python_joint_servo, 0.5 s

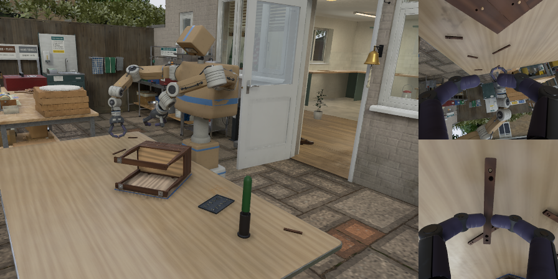R joints 91 47 -125 81 -48 14 -37, 415 -365 60, 2 20 -98, -96 28 4, 6, tips 0 -12 129, 0 11 129. L joints 105 42 -119 107 -26 22 -26, 395 101 243, 0 -71 -71, 99 -12 12, 21, tips 0 19 130, 0 -18 130. Torso joints 535. Base. Camera 1138 1616 654, -57 -77 -28, -81 59 4
right.servo_j([1.586, 0.814, -2.183, 1.407, -0.831, 0.241, -0.637])
right.gripper.move(0.006)
right.move_thumb(0.000, -0.012, 0.129)
right.move_index(0.000, 0.011, 0.129)
left.servo_j([1.833, 0.740, -2.070, 1.872, -0.456, 0.381, -0.461])
left.gripper.move(0.021)
left.move_thumb(0.000, 0.019, 0.130)
left.move_index(0.000, -0.018, 0.130)
torso.move(0.535)
base.move(0.000, 0.000, 0.000)

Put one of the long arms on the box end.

right.servo_j([1.558, 0.810, -2.109, 1.502, -0.790, 0.249, -0.913])
right.gripper.move(0.000)
right.move_thumb(0.000, -0.008, 0.127)
right.move_index(0.000, 0.005, 0.126)
left.servo_j([1.786, 0.629, -2.118, 1.814, -0.364, 0.338, -0.737])
left.move_index(0.000, -0.019, 0.131)
torso.move(0.542)
